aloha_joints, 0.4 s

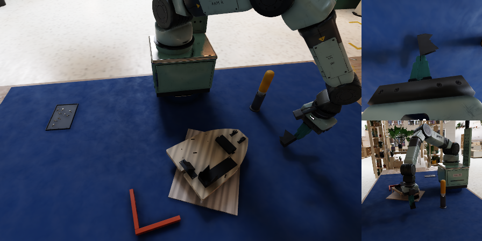R joints -33 63 21 78 -26 46 -43, 399 375 80, -3 -3 -100, -97 -26 3, 0. Camera 740 -129 633, -65 12 -75, 16 99 2
[-0.573, 1.100, 0.367, 1.368, -0.457, 0.805, -0.743, 0.00]

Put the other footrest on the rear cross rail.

[-0.099, 1.262, 0.794, 1.416, -0.361, 0.716, -1.363, 0.00]
